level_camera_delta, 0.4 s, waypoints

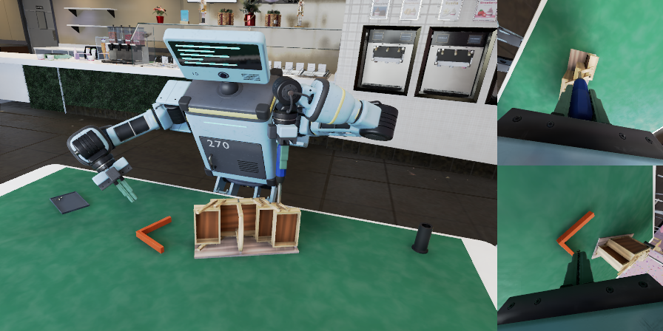R -354 500 926, 59 80 -11, 72 -46 52, 2. L 108 348 886, 1 100 0, 13 0 -99, 28. Base. Camera 1386, 1 38 93, 100 -3 0

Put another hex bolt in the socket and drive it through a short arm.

R585466478542541484498 L500504500500501500472 B500499500
